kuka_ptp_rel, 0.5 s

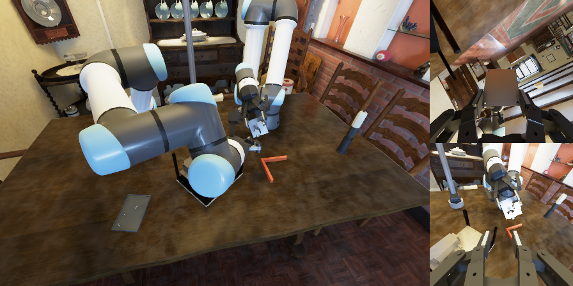R joints 20 44 43 36 45 19, 535 80 1066, -76 48 -43, 46 87 17, 38. L joints 28 -7 153 218 110 -26, 400 180 1040, 94 -12 -30, 27 82 51, 57. Camera 957 -89 1446, -74 15 -66, 20 98 0

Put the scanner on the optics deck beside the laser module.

R: PTP_REL {A1 2.43, A2 0.90, A3 -0.59, A4 1.93, A5 -2.88, A6 -15.83}
L: PTP_REL {A1 0.07, A2 0.01, A3 0.02, A4 0.02, A5 0.07, A6 0.02}
L: GRIP(47.5)
